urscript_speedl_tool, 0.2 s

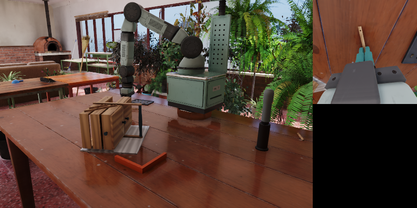R -177 386 1334, 0 100 0, 32 0 95, 6. Camera 1165, 0 27 96, 100 1 0

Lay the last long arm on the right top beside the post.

speedl(in_tool([-0.006, -0.033, -0.128, 0.00, 0.00, 0.06]), a=5)
rq_move(254)
